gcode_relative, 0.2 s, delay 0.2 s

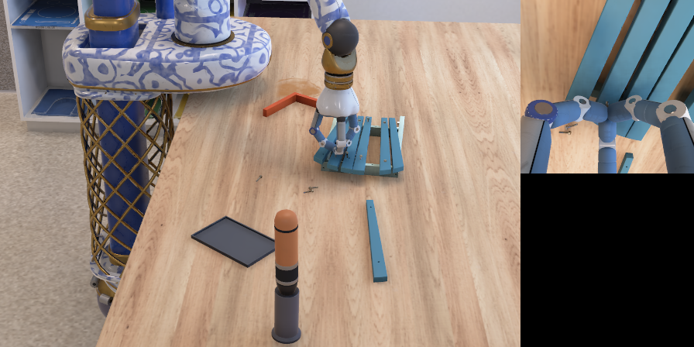R 399 -403 50, 1 -5 -100, 94 -33 2, 0, tips 0 -8 133, 7 4 133, -7 4 133. Base. Camera 364 -2064 903, -7 87 -48, 100 8 0

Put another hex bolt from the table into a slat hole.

G91 G1 X0.2 Y0.7 Z-2.2
